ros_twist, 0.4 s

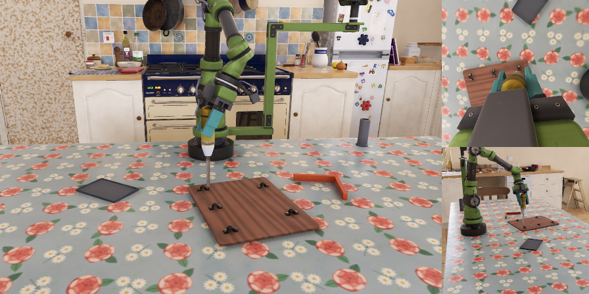R 337 -37 183, 13 -42 -90, -97 -22 -4, 41. Camera 1259 -83 433, -95 9 -31, 9 100 1

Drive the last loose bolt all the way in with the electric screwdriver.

twist: {linear: {x: 0.009, y: 0.002, z: 0.019}, angular: {x: 0.00, y: 0.00, z: 0.00}}
gripper: {position: 0.001}
